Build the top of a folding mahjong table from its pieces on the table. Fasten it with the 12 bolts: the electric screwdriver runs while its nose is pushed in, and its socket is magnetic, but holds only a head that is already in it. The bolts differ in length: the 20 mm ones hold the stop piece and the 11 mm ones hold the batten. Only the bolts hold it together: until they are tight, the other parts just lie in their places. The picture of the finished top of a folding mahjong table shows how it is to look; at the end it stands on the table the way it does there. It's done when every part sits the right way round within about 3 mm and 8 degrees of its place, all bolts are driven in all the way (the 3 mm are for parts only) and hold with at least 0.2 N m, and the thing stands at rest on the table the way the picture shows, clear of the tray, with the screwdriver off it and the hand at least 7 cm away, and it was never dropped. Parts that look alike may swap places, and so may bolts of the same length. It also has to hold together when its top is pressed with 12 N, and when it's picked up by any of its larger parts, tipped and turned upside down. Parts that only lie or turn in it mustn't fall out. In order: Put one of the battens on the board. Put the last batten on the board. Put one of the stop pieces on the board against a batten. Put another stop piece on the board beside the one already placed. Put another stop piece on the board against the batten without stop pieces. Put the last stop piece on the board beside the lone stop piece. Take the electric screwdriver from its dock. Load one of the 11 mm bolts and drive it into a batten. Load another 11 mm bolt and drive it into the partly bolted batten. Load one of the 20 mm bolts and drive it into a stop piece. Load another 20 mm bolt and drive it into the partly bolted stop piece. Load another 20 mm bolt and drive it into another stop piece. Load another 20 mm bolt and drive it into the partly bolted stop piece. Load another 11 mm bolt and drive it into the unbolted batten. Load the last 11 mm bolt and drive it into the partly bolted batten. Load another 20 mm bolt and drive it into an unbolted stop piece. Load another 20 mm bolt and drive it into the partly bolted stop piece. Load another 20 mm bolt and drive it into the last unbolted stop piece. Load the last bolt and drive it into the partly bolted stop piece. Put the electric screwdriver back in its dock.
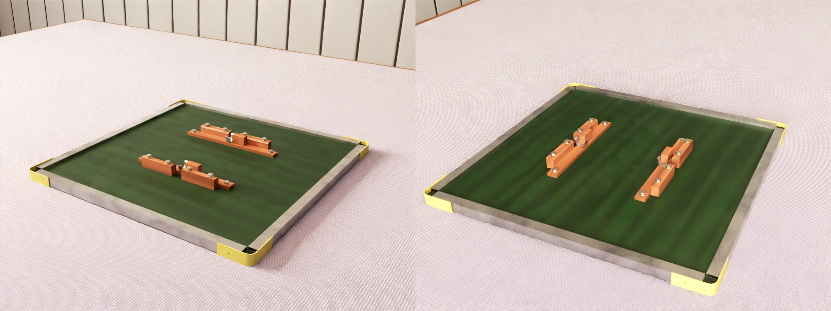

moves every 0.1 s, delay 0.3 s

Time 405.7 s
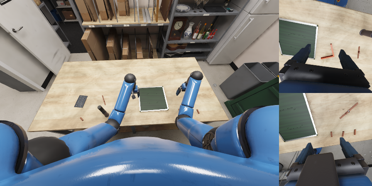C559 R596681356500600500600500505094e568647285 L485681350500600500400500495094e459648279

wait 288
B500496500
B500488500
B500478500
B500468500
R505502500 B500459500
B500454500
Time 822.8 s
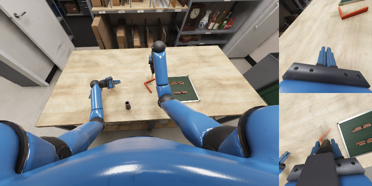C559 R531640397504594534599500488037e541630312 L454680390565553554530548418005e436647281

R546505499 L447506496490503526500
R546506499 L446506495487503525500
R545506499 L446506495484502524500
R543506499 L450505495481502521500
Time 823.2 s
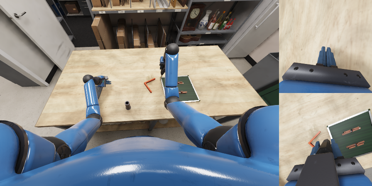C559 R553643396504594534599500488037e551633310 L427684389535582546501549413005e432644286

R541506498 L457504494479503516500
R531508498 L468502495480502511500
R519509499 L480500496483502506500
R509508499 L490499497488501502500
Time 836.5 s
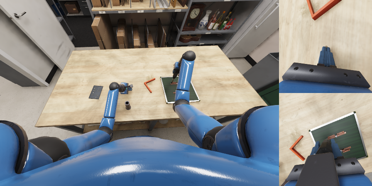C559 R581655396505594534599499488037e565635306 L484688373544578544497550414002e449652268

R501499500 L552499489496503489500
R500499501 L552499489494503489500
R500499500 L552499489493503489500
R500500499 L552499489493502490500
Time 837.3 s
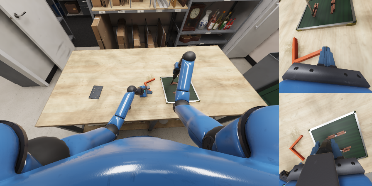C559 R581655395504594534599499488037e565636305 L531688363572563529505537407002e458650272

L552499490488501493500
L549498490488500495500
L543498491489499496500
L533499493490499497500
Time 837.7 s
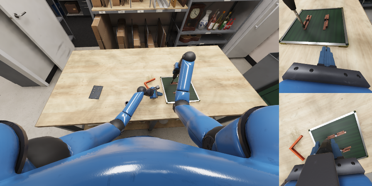C559 R581655395504594534599500488037e565636305 L555688358580557518507522403002e467646279

L522499495493500499500
R499498500 L512499497496500500500
hold
hold
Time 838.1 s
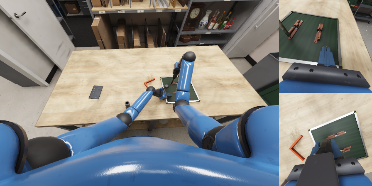C559 R581655395504594534599500488037e565636305 L574688354584553509509504400002e478639286

hold
L500500499
hold
R500498499
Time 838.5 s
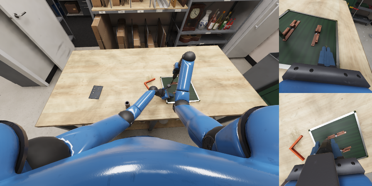C559 R581655395505594534599499488037e565636305 L577688354584554507509500400002e480636288

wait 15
R500499499
R500499498
hold
R501498500
R501498501
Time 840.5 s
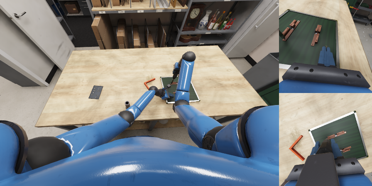C559 R581655395505594534599499488037e565636305 L577688354584554507509500400002e480636288

R499498501
hold
R498498499
R498498498
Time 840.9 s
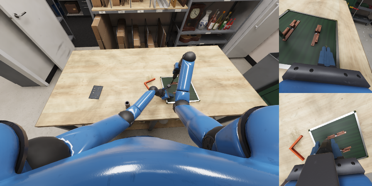C559 R581656395504594534599500488037e565636305 L577688354584554507509500400002e480636288

R500498498
hold
hold
R500499500
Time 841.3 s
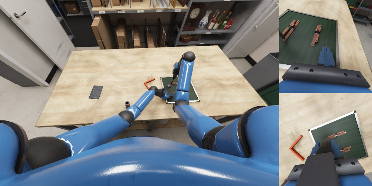C559 R581655395505594534599499488037e565636305 L577688354584554507509500400002e480636288

hold
hold
hold
hold
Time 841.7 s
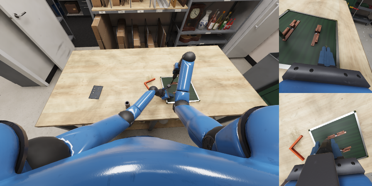C559 R581655395505594534599499488037e565636305 L577688354584554507509500400002e480636288

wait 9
R500499499 L500502500
L499505500
R500500500 L499505499
R500500500 L499505499
R500500499 L500505499
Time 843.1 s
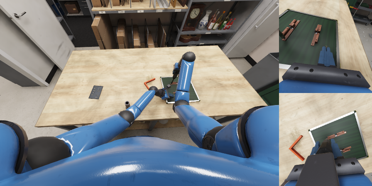C559 R581656395505594534599499488037e565636305 L577689354584554507508500400002e480636288

R499501499 L500504500
R499502499 L500503500
R500504500 L500505500
hold
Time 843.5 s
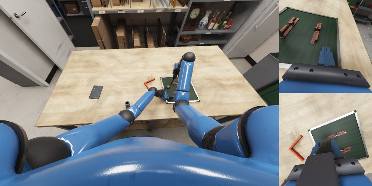C559 R581656395504594534599500488037e565636305 L577691354584554507509500400002e481636289

R500504501
R500504500
R500504500
R501504500
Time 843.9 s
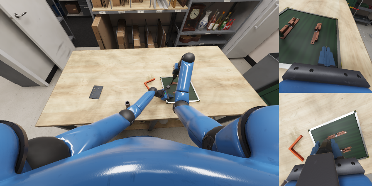C559 R581657396505594534599499488037e565637305 L577691354585553508509501400002e482635290

R501504501
hold
hold
R500504500
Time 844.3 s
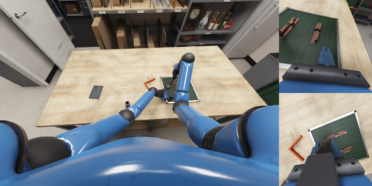C559 R581657396505594535599499488037e565637305 L577691354585553508508501400002e482635290

hold
R500505501
hold
hold
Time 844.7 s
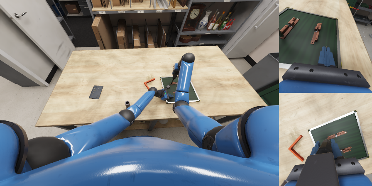C559 R581657396505594535599499488037e565637305 L577691354585553508508501400002e482635290

hold
hold
R501504500
hold
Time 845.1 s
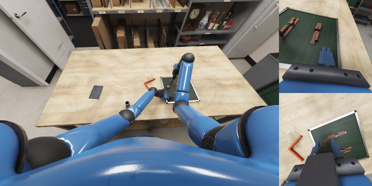C559 R581657396505594534599499488037e565637305 L577691354585553508508501400002e481635290

hold
hold
R500505501
hold
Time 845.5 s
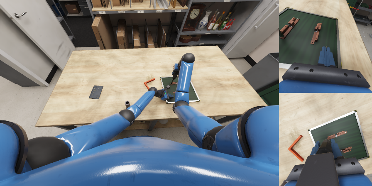C559 R581657396505594535599499488037e565637305 L577691354585553508508501400002e482635290

hold
hold
hold
hold
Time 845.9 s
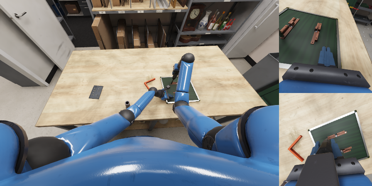C559 R581658396505594534599499488037e565637305 L577691354585553508508501400002e482635290

hold
hold
hold
hold
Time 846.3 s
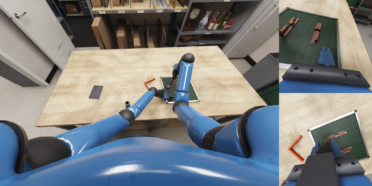C559 R581658396505594534599499488037e565637305 L577691354585553508508501400002e481635290

R501505500
hold
R500504501
hold
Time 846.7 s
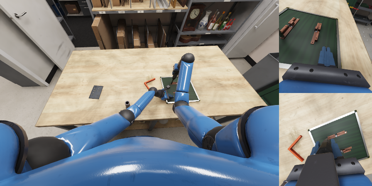C559 R581658396505594534599499488037e565637305 L577691354585553508508501400002e481635290

hold
hold
R501503500
R501501500
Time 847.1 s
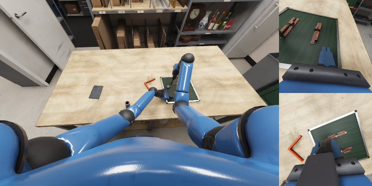C559 R581658396505594534599499489037e565637305 L577691354584553508508501400002e481635290

R500498501
hold
R500499501
hold
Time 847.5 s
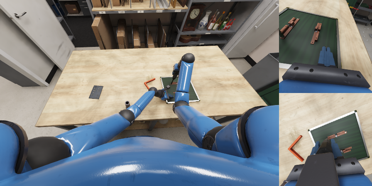C559 R581657396505594535599499488037e565637304 L577691354585553507508501400002e481635290

hold
hold
hold
hold
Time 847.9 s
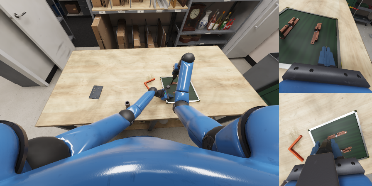C559 R581657396505594534599499488037e565637305 L577691354585553507508500400002e481635290

hold
hold
hold
hold
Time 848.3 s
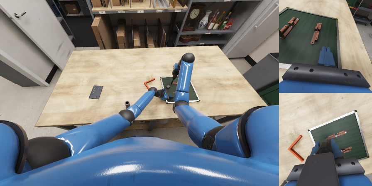C559 R581657396505594534599499488037e565637305 L577691354585553507508500400002e481635290

hold
R500497500
R500493500
R500487499
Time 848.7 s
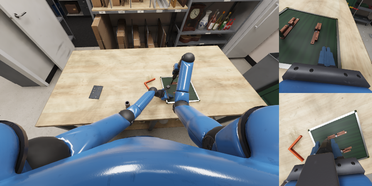C559 R581657396505594534599499488037e565637305 L577691354585553507508500400002e481635290

R499483499 L499504500
R495480500 L499501500
R486478501 L496496502501499500500
R473481501 L489489505502498497500
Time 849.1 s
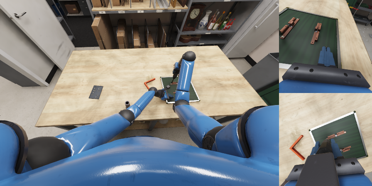C559 R581654395505594534599499488037e565636305 L577691354585553507508500400002e481635290

R462484501 L480483510503497495500
R457486500 L470480515503496493500
R455487500 L463481518504496491500
R455489501 L459483520505495490500
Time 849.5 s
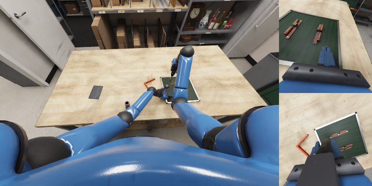C559 R572646395505594534599499488037e562634308 L573688355585551510511502401002e478638287

R454489501 L458483521505494490500
R454489501 L457484521504494491500
R454488501 L457485521504493491500
R454488501 L457487522504493492500
